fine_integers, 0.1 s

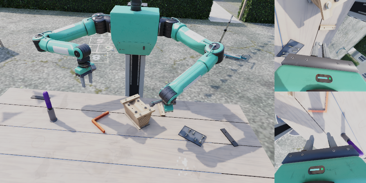R 478 -253 1012, 0 1 -100, 87 -50 0, 46. L 532 245 919, -54 13 -83, -84 -16 52, 14. Base. Camera 1412 95 1659, -81 -4 -59, -7 100 4
47848,-25281,101156,-27130,-15676,-105,4648,53235,24479,91861,20783,-18342,-7481,1351,0,0,0

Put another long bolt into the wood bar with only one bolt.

47852,-25277,101159,-27138,-15682,-102,4648,50800,20465,93205,18377,-19951,-5583,0,2,0,0
